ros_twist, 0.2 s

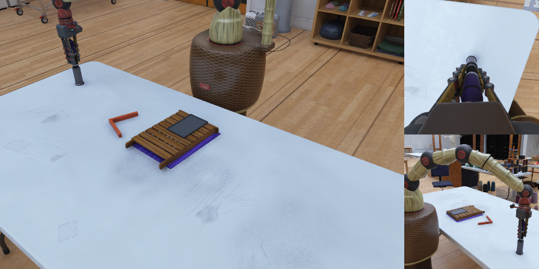R 491 -600 139, 0 -1 -100, -99 -14 0, 29. Base. Camera 1416 891 828, -65 -49 -58, -60 80 0

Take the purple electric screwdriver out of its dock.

twist: {linear: {x: 0.001, y: 0.002, z: 0.007}, angular: {x: 0.00, y: 0.00, z: 0.00}}
gripper: {position: 0.000}
cmd_vel: {linear: {x: 0.000, y: 0.000}, angular: {z: 0.00}}
